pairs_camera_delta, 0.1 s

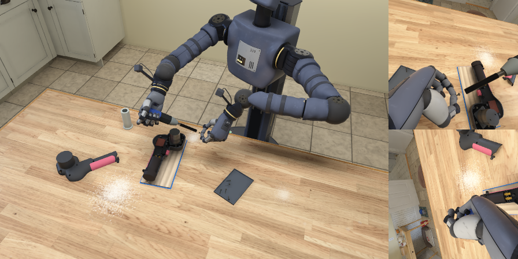R -166 -17 1044, 8 71 -70, -58 61 55, 0, tips 36 65 102, 20 39 68, 5 37 69, -9 32 68, -21 29 65. L 28 21 1187, -66 25 71, 15 -88 45, 0, tips 18 -39 106, 19 -51 109, 7 -45 63, -10 -43 56, -22 -42 51. Base. Camera 1016, 0 -71 -70

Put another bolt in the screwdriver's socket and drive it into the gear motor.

R: position x=+0 y=-1 z=+0 rotation rx=+0.4 ry=+0.2 rz=-0.2 thumb thumb_x=-2 thumb_y=+7 thumb_z=-4 index index_x=+0 index_y=+6 index_z=-14 middle middle_x=-1 middle_y=+7 middle_z=-16 ring ring_x=+0 ring_y=+7 ring_z=-21 little little_x=+0 little_y=+11 little_z=-16 | L: position x=+0 y=+0 z=+0 thumb thumb_x=+3 thumb_y=-16 thumb_z=-12 index index_x=+2 index_y=+10 index_z=-5 middle middle_x=+0 middle_y=+0 middle_z=+0 ring ring_x=+0 ring_y=+0 ring_z=+0 little little_x=+1 little_y=+1 little_z=+1 | base forward=+0 left=+0 turn_left=+0.0
